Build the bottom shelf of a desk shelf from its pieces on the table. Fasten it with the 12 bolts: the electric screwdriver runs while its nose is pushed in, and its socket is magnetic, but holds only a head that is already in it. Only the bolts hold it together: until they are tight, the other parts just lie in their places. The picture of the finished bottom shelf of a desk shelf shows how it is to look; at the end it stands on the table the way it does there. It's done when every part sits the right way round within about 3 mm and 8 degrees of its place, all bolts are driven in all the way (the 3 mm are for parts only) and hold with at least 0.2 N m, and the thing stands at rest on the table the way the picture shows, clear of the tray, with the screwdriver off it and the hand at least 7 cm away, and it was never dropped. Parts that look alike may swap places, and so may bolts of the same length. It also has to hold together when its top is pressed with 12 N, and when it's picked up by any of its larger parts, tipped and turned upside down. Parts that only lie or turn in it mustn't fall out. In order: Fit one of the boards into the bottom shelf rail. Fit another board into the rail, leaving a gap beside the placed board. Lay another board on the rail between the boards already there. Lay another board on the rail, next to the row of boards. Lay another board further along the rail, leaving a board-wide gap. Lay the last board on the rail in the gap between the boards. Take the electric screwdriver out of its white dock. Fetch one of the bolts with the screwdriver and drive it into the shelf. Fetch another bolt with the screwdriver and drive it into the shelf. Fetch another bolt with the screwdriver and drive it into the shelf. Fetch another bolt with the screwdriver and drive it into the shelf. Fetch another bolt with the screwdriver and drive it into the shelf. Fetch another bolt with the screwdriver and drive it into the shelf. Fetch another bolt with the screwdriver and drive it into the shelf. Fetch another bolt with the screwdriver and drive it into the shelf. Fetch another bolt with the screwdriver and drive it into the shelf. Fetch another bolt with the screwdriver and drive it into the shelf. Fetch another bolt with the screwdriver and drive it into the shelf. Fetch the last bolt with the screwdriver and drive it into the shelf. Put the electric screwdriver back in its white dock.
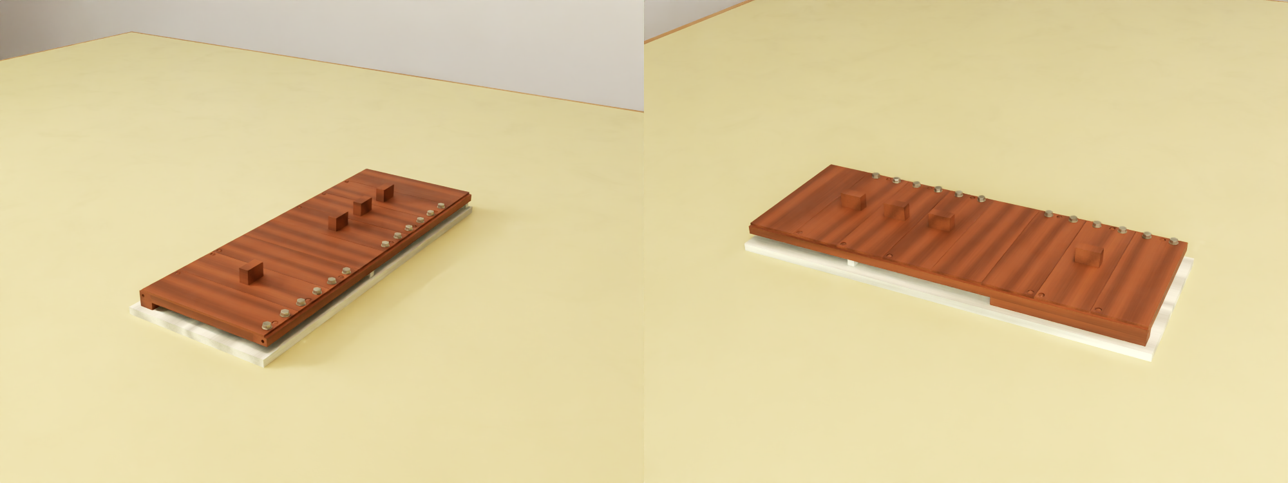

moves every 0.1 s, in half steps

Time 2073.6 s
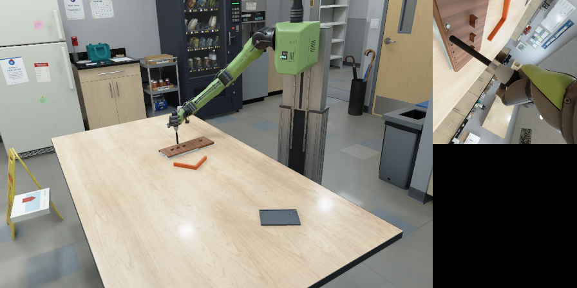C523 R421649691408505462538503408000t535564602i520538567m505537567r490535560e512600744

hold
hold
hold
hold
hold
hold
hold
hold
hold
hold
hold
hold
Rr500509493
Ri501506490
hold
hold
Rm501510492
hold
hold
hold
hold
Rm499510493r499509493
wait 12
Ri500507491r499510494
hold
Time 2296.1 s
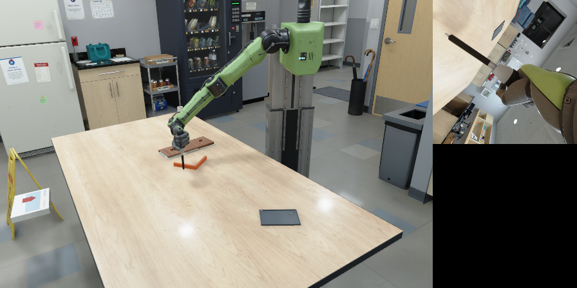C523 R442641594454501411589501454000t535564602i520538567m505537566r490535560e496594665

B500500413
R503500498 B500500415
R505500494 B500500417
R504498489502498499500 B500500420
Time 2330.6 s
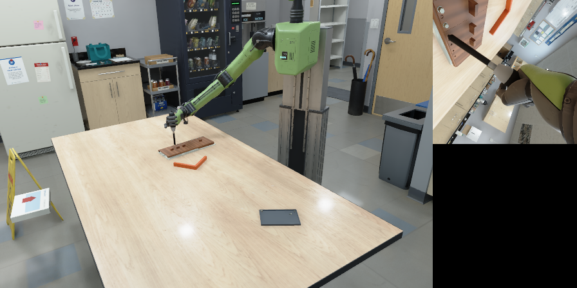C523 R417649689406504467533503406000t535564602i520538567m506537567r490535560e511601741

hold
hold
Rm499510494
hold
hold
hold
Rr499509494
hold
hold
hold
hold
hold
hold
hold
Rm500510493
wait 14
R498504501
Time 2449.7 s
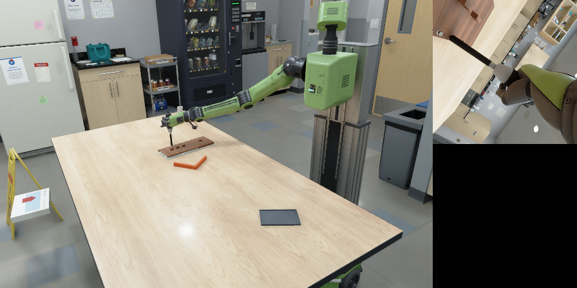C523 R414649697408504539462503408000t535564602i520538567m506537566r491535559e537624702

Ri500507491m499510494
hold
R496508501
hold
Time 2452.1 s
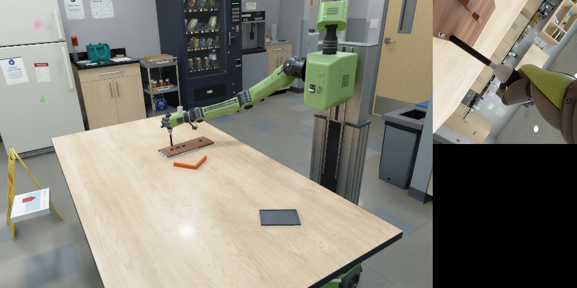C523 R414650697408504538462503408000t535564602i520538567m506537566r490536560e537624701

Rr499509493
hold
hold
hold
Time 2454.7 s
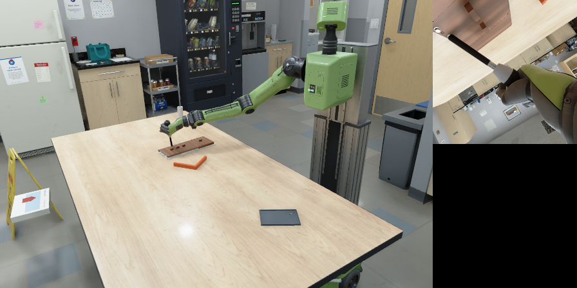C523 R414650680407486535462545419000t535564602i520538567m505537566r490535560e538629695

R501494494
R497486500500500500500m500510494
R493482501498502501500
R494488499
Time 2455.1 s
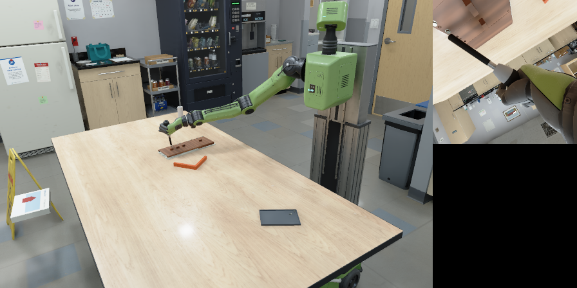C523 R413648680408485535462546420000t535564602i520538567m505537566r490535560e537629694

R499496498500500500500
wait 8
Rm500510493
Ri500507491
hold
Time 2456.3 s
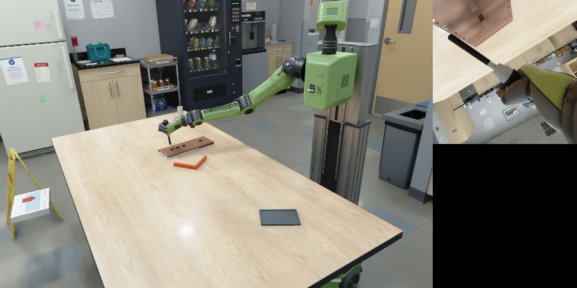C523 R413648680408484536461546420000t535564602i520538567m506537566r490535560e537629694

hold
hold
hold
hold
hold
hold
hold
hold
hold
hold
hold
hold
Ri501506491m500511494
hold
hold
hold
Rr499509493
hold
hold
hold
hold
Rm500510494
hold
hold
hold
hold
hold
hold
hold
Rr499509494
hold
hold
hold
hold
hold
hold
hold
Rm500510493
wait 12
Rm499510494
hold
hold
hold
hold
Rr500509493
hold
Rm500510494
hold
hold
hold
hold
hold
hold
Rm500510494
hold
Rr499509494
hold
hold
hold
hold
hold
hold
hold
hold
hold
hold
Rm501510494
hold
hold
hold
Rr499509493
Rm499510494
hold
hold
hold
hold
hold
hold
hold
hold
hold
hold
hold
Rr499509494
hold
hold
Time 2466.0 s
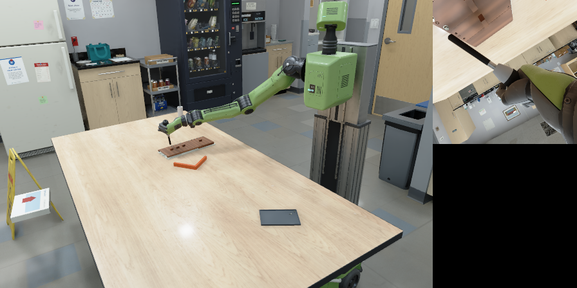C523 R413648680408484536461546420000t535565602i520538567m505537566r490535560e537629694

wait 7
Rm500510493
hold
hold
Ri500507492
hold
hold
R504498499
R511492489498496501500t500501500
R523484474497490502500
R540478456494482505500
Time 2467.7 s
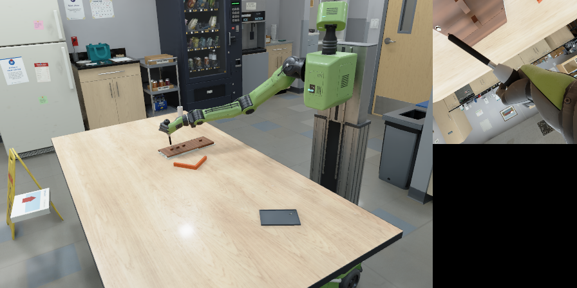C523 R415645676407483531464544418000t535564603i520538567m505537566r490535560e538629696

R555474440491476505500m500510494
R566476431488472504500
R572482429488472501500i501506491
R576488431488472497500r500509493
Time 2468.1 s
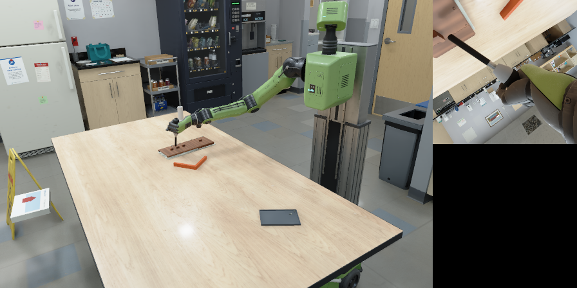C523 R428641661403483515480536409000t535564603i520538567m506537566r490535560e545630704

R577492433486474495500
R581496437485474494500
R581502442485476491500
R584504445486476488500
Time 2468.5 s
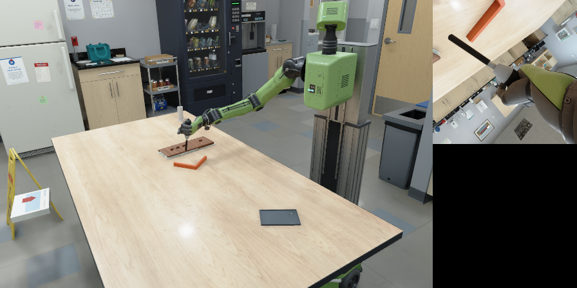C523 R444642648401488499498527404000t535564603i520538567m506537566r491535560e552630711

R588502447485476487500
R589502451485476484500
R588504454485478484500r499509493
R591506457486480483500
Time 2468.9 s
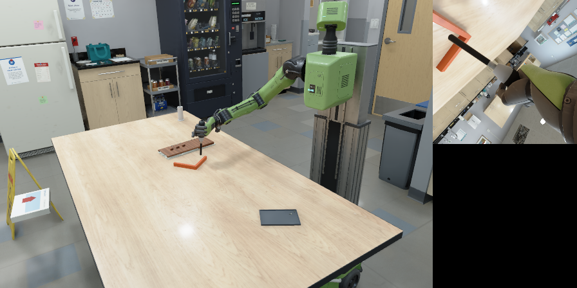C523 R462643637401497484515516402000t535564603i520538567m506537566r491535559e558629717

R592504459486480483500
R581502467488482484500
R563500476490486487500
R539500488494492489500
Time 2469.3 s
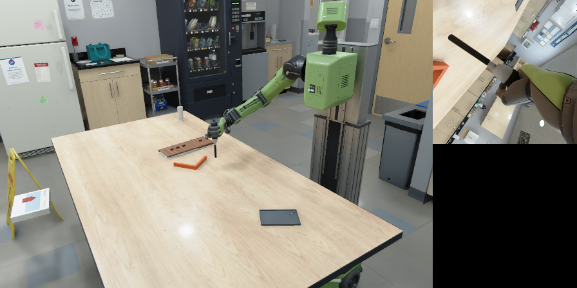C523 R478644630404505473527506404000t535564603i520538567m506537566r491535559e563628721

R516500495498496494500r499509494
hold
hold
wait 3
B500500501
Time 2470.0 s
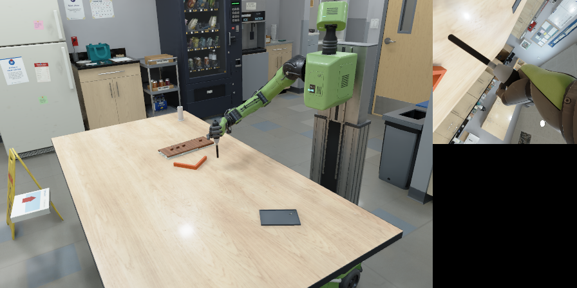C523 R479644629404506472528505404000t535564603i520538567m506537566r490535560e563628722

R503496498 B500500507
R508494494500498500500 B500500516
R514490489498496501500 B500500527
R519488485497494502500 B500500537
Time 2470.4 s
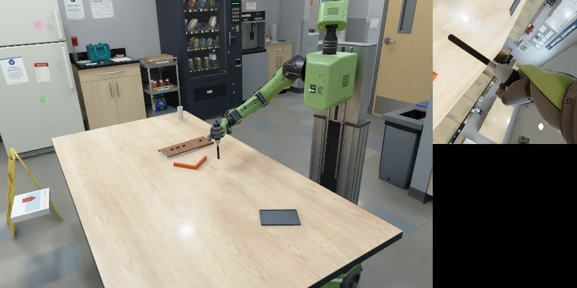C523 R481643622406505467533505406000t535564603i520538567m506537566r490535560e560628719

R523486484496494501500 B500500547
R523486487496494501500 B500500556
R521486488497494500500 B500500563
R518486491497494500500 B500500569
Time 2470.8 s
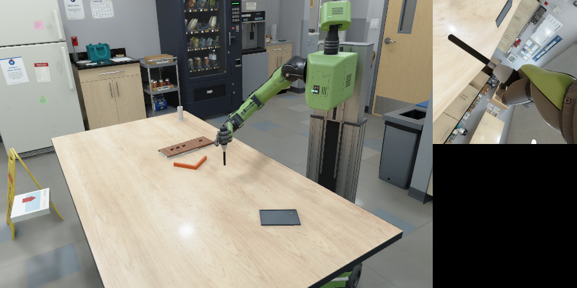C523 R490641596414503449551503414000t535564603i520538567m506537566r490535560e550628707

R516488495 B500500574
R515490496499496498500 B500500579
R513492497499496498500 B500500581
R510492500500496500500 B500500583
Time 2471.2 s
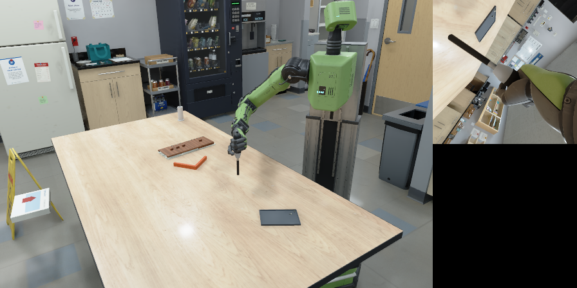C523 R507639564430502429571501430000t535564603i520538567m506537566r490535560e537628687

R507494499 B500500583
B500500582
B500500580
R498500501 B500500576
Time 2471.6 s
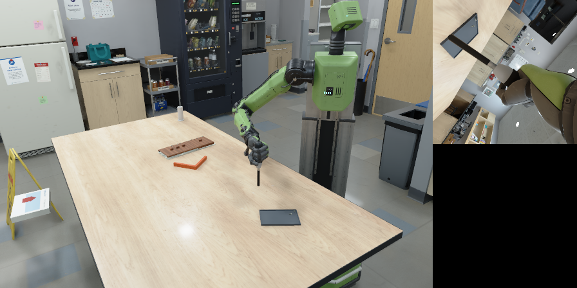C523 R530638536449502414586502449000t535564603i520538567m506537566r490535560e529627662

R496502501 B500500571
R492506499502502499500 B500500565
R488508497502504499500 B500500557
R485508497503506500500 B500500548
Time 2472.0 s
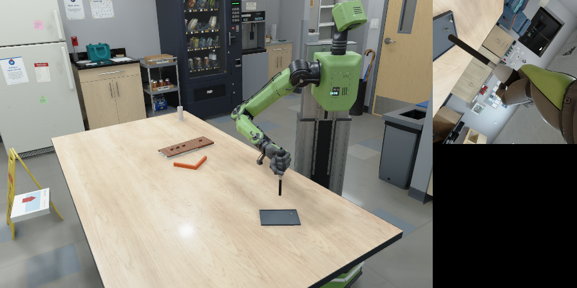C523 R549639519464502407593502464000t535564603i520538567m506537566r490535560e527628641

R484508495504506502500 B500500539
R481510495504506502500 B500500530
R479510493503506500500 B500500520
R477510493506506501500 B500500509
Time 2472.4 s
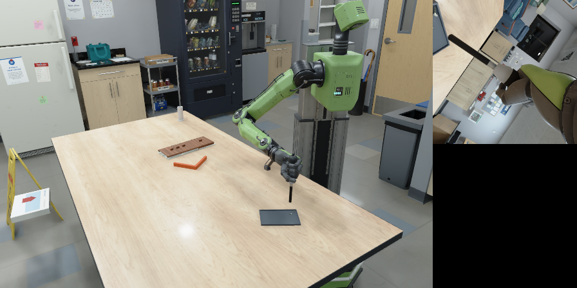C523 R558642508470504405595504470000t535564603i520538567m506537566r490535560e528629630

R478510494506506501500
R479508496506504501500
R486506498m499510494
R493502498503502500500
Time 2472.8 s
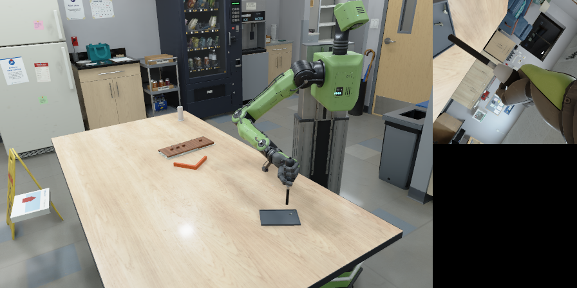C523 R555644507468506406595505468000t535564603i520538567m505537566r490535560e527628629

hold
hold
R501498502
hold
hold
Rm500510494
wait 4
Rm500510494
R502500499500500500500
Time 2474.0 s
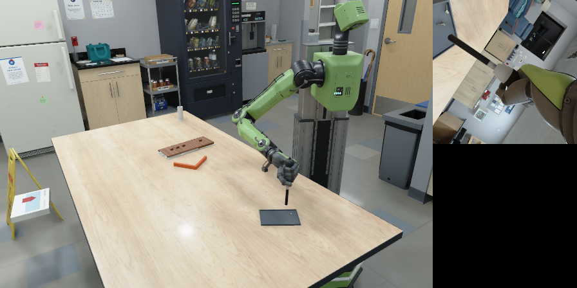C523 R554644507467507406594505467000t535564603i520538567m505537566r490535560e527628629

R503506498496502498500
R503516498493502498500
R500526503496504498500
R498528504
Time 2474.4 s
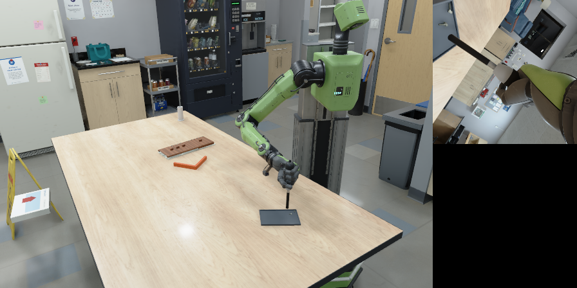C523 R554648506465503406594503465000t535564603i520538567m505537566r490535560e532633630

R500516503
hold
R500500500502500499500
hold
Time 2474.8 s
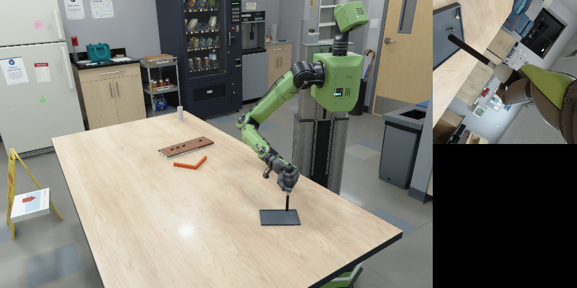C523 R554650506465504406594503465000t535564603i520538567m505537566r490535560e533635630

hold
Rm501510494
hold
hold
hold
hold
Rm499510494
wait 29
Rm500510494
hold
hold
Rr499509493
hold
hold
hold
hold
hold
hold
hold
hold
hold
hold
hold
hold
hold
hold
hold
Rr500509494
hold
hold
Rr499509494
hold
hold
R504502495500508500500
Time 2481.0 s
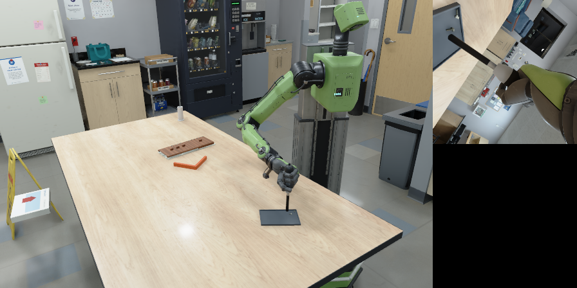C523 R554650506464504407593503464000t535564603i520538567m506537566r491535560e533635630

R506506485500514500500
R507504487500512500500
R504502495502506499500
hold
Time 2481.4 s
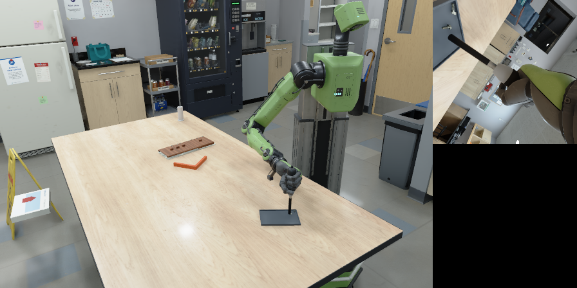C523 R555651504458504409591503458000t535564603i520538567m506537566r491535560e539640629

hold
hold
hold
hold
hold
hold
hold
Rr499509494
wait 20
Ri500507491
hold
hold
hold
hold
hold
hold
hold
hold
hold
hold
hold
hold
Ri501506491
hold
hold
hold
hold
hold
hold
hold
hold
hold
hold
hold
hold
hold
hold
R506500505
